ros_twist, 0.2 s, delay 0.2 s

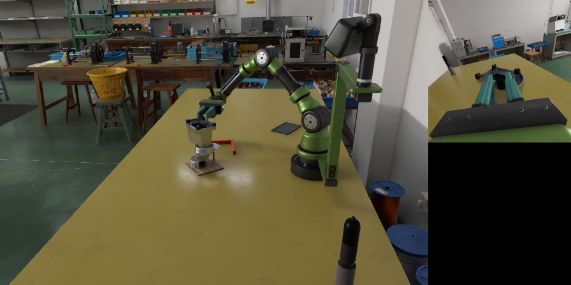R 436 -41 212, 18 98 -5, 98 -18 0, 26. Camera 173 1244 648, 16 -91 -39, -99 -16 -4

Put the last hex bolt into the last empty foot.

twist: {linear: {x: -0.005, y: -0.009, z: 0.044}, angular: {x: 0.00, y: 0.00, z: 0.00}}
gripper: {position: 0.026}
